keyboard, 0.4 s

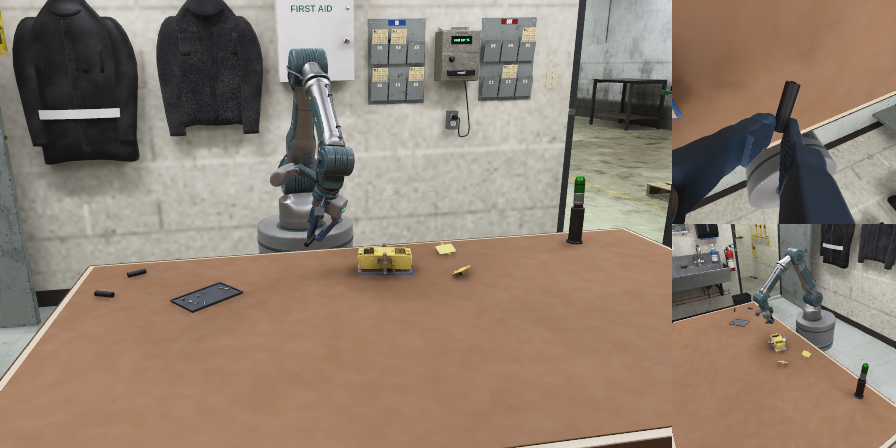R -72 453 1450, -27 88 38, -85 -40 33, 11. Base. Camera 550, -1 28 96, 100 2 0

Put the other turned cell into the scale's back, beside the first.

> d86 r5 s6 i8 q13 l2 x5
